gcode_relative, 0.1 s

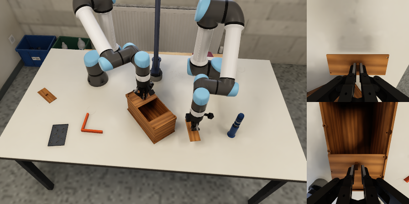R 341 -46 187, 0 0 -100, 63 -78 0, 16. L 486 250 103, 1 0 -100, 98 18 1, 7. Camera 1195 73 1197, -62 -5 -78, -8 100 0

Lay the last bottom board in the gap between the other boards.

T1 G91 G1 X7.5 Y-14.4 Z5.6 A0.0 B-0.1 C-1.8 S15.8
T2 G91 G1 X-2.8 Y-15.0 Z15.6 A0.1 B0.0 C-4.0 S0.0
